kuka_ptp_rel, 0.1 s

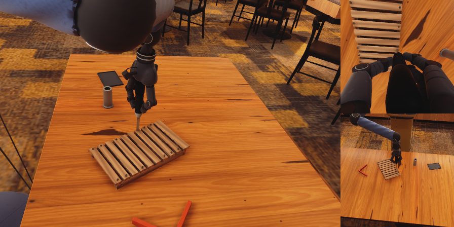R joints 77 22 -98 97 -80 -11 46, 686 -8 150, -5 0 -100, -48 88 3, 15, tips 0 -20 174, 15 22 178, -15 13 175. Torso joints 876. Base. Camera 592 -812 708, 20 79 -58, 98 -18 10

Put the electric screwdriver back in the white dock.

PTP_REL {A1 0.02, A2 -0.03, A3 0.01, A4 0.03, A5 -0.05, A6 0.01, A7 0.07}
GRIP(0.3)
